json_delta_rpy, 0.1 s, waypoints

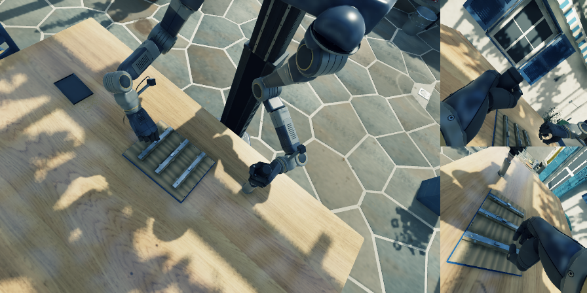R 432 -118 93, 0 0 -100, 13 99 0, 1, tips 18 35 106, 18 60 108, 6 44 74, -10 41 66, -22 40 59. L 331 250 196, 50 -86 7, -85 -50 -13, 0, tips 36 -63 103, 20 -36 71, 5 -34 70, -9 -30 66, -21 -29 64. Base. Camera 662 253 907, -42 -15 -89, -63 76 17

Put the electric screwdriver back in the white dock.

{"right": {"position": {"x": -0.1, "y": 0.2, "z": 0.1}, "rotation": {"roll": 0.1, "pitch": 0.4, "yaw": -0.1}, "grip": 0.01, "thumb": {"thumb_x": 0.0, "thumb_y": -0.4, "thumb_z": -0.9}, "index": {"index_x": 1.0, "index_y": -0.3, "index_z": -0.4}, "middle": {"middle_x": -0.1, "middle_y": 0.2, "middle_z": 0.3}, "ring": {"ring_x": 0.0, "ring_y": 0.1, "ring_z": 0.1}, "little": {"little_x": 0.3, "little_y": 0.0, "little_z": -0.6}}, "left": {"position": {"x": -0.4, "y": 0.6, "z": -5.6}, "rotation": {"roll": 0.5, "pitch": 0.3, "yaw": 0.0}, "thumb": {"thumb_x": -1.5, "thumb_y": -2.3, "thumb_z": -1.2}, "index": {"index_x": 1.1, "index_y": -7.9, "index_z": -14.1}, "middle": {"middle_x": -0.3, "middle_y": -8.9, "middle_z": -12.1}, "ring": {"ring_x": -1.4, "ring_y": -13.4, "ring_z": -8.1}, "little": {"little_x": -0.7, "little_y": -11.1, "little_z": -18.0}}, "base": {"forward": 0.0, "left": -0.5, "turn_left": 0.0}}
